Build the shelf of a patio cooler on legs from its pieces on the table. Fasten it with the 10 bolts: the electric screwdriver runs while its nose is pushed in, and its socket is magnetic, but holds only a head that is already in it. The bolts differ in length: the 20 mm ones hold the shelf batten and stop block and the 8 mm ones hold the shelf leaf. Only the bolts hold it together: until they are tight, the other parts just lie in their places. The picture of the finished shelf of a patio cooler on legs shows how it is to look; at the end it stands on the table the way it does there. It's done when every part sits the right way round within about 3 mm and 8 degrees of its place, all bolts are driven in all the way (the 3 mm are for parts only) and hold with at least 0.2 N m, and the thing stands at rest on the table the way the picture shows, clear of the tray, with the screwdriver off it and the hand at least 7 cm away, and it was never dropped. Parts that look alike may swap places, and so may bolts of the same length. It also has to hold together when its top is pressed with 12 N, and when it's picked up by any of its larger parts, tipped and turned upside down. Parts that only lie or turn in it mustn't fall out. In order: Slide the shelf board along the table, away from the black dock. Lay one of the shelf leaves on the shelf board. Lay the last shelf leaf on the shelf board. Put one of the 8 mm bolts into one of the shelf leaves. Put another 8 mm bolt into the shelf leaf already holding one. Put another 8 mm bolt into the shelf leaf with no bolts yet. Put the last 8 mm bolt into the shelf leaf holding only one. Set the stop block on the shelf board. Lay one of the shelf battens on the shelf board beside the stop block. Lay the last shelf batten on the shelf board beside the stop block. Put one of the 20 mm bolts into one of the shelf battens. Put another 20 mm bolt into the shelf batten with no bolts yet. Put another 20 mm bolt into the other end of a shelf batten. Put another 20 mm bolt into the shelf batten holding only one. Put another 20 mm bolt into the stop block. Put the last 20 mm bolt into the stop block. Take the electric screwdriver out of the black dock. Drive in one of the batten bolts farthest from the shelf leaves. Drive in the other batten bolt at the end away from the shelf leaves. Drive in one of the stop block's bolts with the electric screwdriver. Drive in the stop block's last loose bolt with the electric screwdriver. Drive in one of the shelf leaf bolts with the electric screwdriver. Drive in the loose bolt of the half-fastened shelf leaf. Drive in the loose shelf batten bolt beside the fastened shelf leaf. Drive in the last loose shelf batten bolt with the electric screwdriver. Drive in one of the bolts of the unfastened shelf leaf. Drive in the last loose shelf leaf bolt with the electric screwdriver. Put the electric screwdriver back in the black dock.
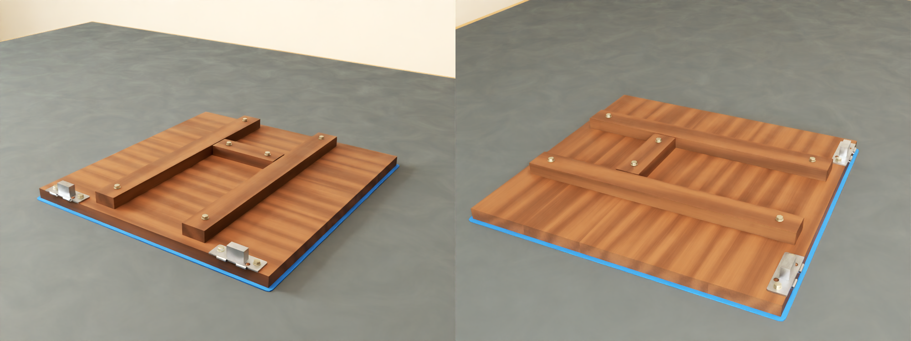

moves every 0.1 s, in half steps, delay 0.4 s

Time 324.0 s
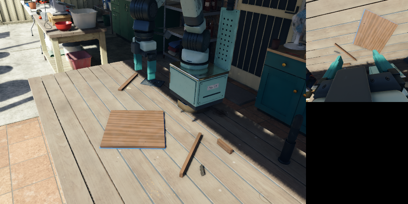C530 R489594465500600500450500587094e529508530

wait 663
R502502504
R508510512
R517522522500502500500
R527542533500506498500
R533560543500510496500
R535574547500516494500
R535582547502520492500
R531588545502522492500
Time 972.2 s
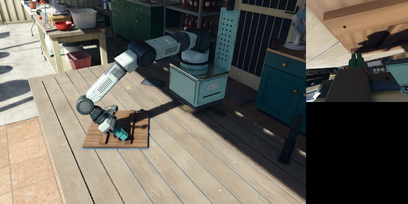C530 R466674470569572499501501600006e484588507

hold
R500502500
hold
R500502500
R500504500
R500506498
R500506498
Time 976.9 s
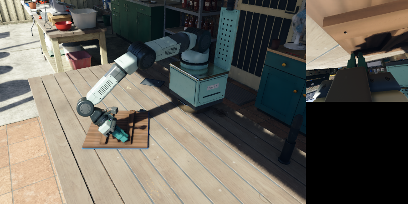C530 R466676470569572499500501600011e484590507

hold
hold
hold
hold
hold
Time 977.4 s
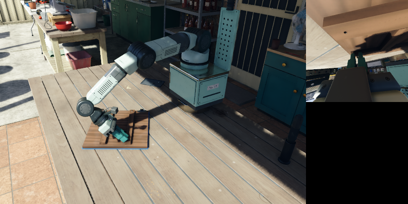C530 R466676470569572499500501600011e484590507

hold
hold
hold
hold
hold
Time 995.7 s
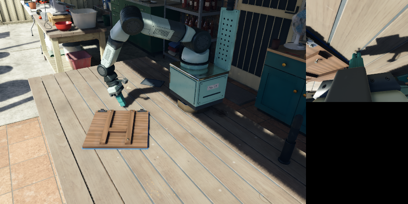C530 R454681553537592489528500596002e472559536

hold
hold
hold
hold
hold
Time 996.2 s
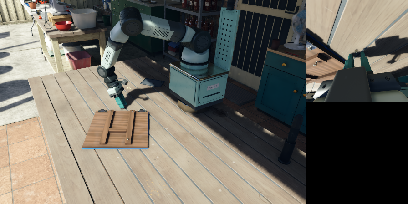C530 R454682553537592489528500596024e472560536

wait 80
R500498500498500494500
R498496502496500484500
R494494502493500472500
R492494502489500462500
R490494500487500452500
R490496502487500450500
R492496502489500456500
R496498502491500468500
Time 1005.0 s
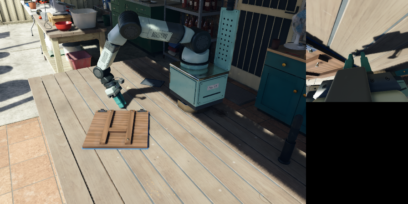C530 R454681553549586486528500596024e470564538

R498500502494500480500
R498500502496500488500
R498500498498500494500
R498500498498500496500
hold
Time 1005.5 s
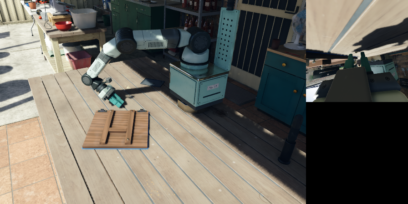C530 R451680554577560479527499596024e463588551

hold
hold
hold
hold
hold
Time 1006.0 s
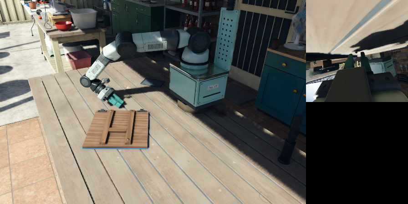C530 R451680554579557478527500596024e463591552

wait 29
R500500500500500500490
hold
hold
R500502500
R500504500
R500504500
R500504500
hold
hold
R500500500500500500486
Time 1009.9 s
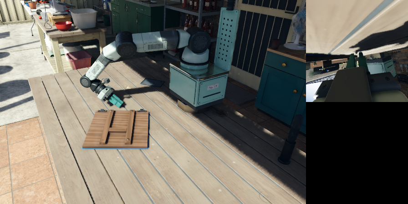C530 R451681554579557478527500596014e463591552

hold
hold
hold
hold
hold
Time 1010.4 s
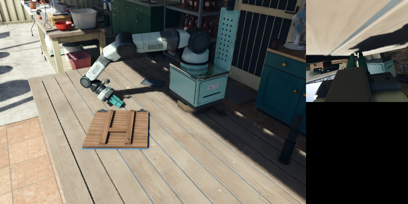C530 R451681554579557478527500596006e463592552

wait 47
R500488500
R502472498
R500454484500500506500
R497442464502498512500
R493446438503498524500e525408439
R488458414503496538500
R488470402503494548500
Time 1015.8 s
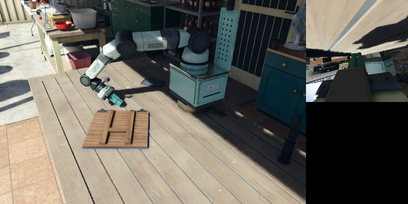C530 R451677554579558478527500596006e463589552

R490474398503494556500
R492482398505494558500
R489486392505492562500
R489490394507492560500
R489488394507492560500e592446424
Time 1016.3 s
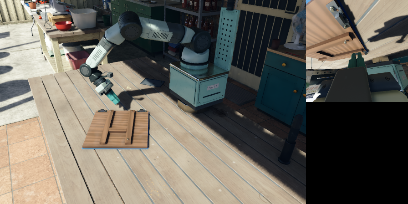C530 R449666534558579482523505597006e470565536

R491490394509492560500
R491494392511492562500
R490500396511492560500
R489502392511492560500
R488512398511492554500
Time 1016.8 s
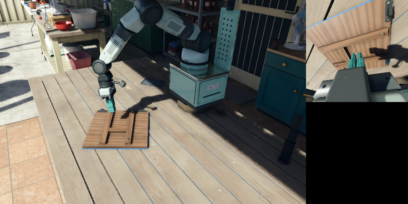C530 R446662503504600491511509599006e497542512

R488522406511494542500
R488532430507496528500
R493540454502498516500
R496538480
R500530492500500502500
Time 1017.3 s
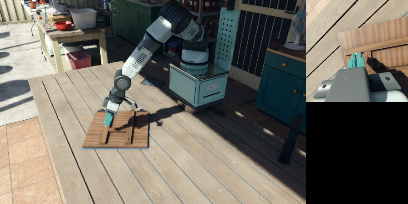C530 R443664477458591500502501600006e522552489

R500518498
R500512500
R500510500
hold
R500504502
